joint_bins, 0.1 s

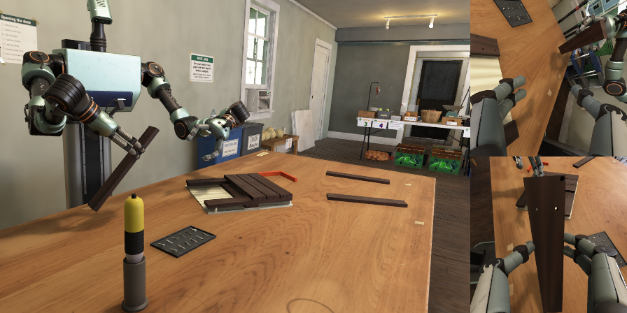R joints 53 9 62 57 -108 18, 650 -147 968, 4 74 -67, 100 -5 0, 41, tips 0 -30 145, 12 29 146, -12 29 146. L joints 39 11 74 70 -101 80, 612 120 944, 7 -86 -51, -48 -47 74, 71, tips 0 45 146, 12 -44 147, -12 -44 146. Torso joints 641. Base. Camera 1528 -589 1168, -70 68 -21, 69 72 5

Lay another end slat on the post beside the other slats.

125 125 128 142 135 154 54 128 128 128 128 128 128 128 128 128 122 125 127 148 135 124 145 128 128 128 128 128 128 128 128 128 128 128 128 128
